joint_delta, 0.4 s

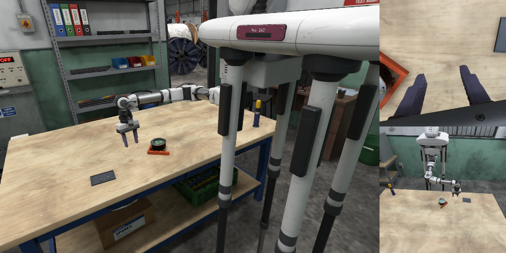R joints 7 80 -89 90 -93 93 -107, 653 338 123, -12 -2 -99, -17 99 0, 50. Torso joints 687. Base. Camera -361 636 678, 75 -50 -42, -56 -83 -2

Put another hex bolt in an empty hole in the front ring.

R496518466592393437478503
